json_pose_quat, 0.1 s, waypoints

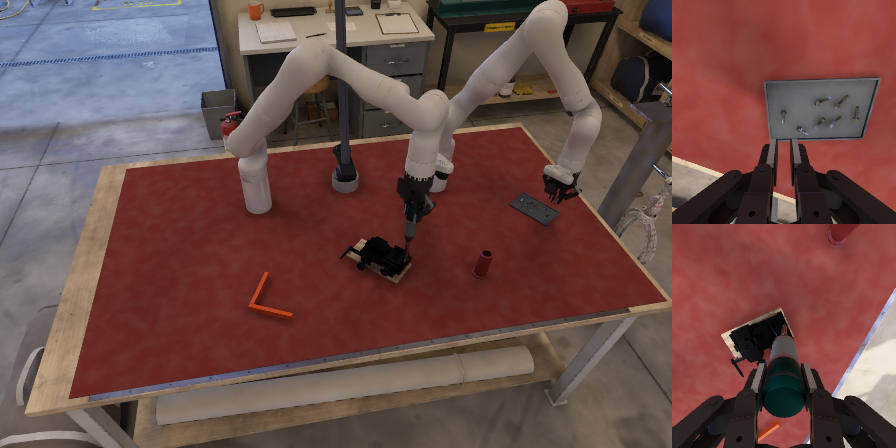R 449 97 266, -1 1 -100, 94 34 0, 34. L 297 668 92, -6 11 -99, -87 -50 0, 12. Camera 1264 -256 1093, -69 12 -71, 17 98 0
{"right": {"position": [0.449, 0.097, 0.266], "rotation": [0.004, -0.575, -0.818, -0.001], "gripper": 0.034}, "left": {"position": [0.297, 0.668, 0.092], "rotation": [0.031, -0.865, 0.498, 0.055], "gripper": 0.012}}

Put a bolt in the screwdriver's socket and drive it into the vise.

{"right": {"position": [0.450, 0.099, 0.262], "rotation": [-0.003, -0.575, -0.818, -0.001], "gripper": 0.000}, "left": {"position": [0.296, 0.667, 0.092], "rotation": [0.029, -0.864, 0.500, 0.054]}}
